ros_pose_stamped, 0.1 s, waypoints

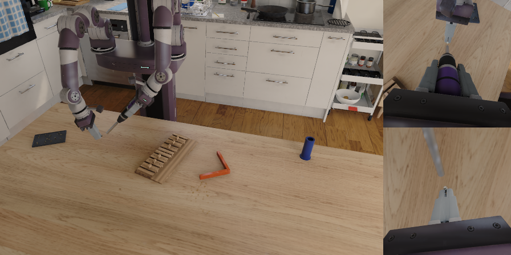R 470 -57 77, -11 28 -95, 94 34 0, 2. L 416 89 198, 24 -66 -71, -94 -34 0, 36. Base. Camera 1396 602 876, -79 -19 -58, -23 97 0
right_pose: {position: {x: 0.4700, y: -0.0569, z: 0.0770}, orientation: {x: -0.567, y: -0.809, z: -0.087, w: 0.127}}
right_gripper: {position: 0.0017}
left_pose: {position: {x: 0.4159, y: 0.0891, z: 0.1976}, orientation: {x: 0.758, y: -0.530, z: 0.312, w: 0.218}}
left_gripper: {position: 0.0356}
base: {forward: 0.0000, left: 0.0000, turn_left: 0.000}

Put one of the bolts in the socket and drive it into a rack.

right_pose: {position: {x: 0.4681, y: -0.0487, z: 0.0786}, orientation: {x: -0.561, y: -0.814, z: -0.087, w: 0.127}}
right_gripper: {position: 0.0000}
left_pose: {position: {x: 0.4155, y: 0.0896, z: 0.1986}, orientation: {x: 0.758, y: -0.531, z: 0.311, w: 0.216}}
left_gripper: {position: 0.0256}
base: {forward: 0.0001, left: -0.0005, turn_left: 0.000}
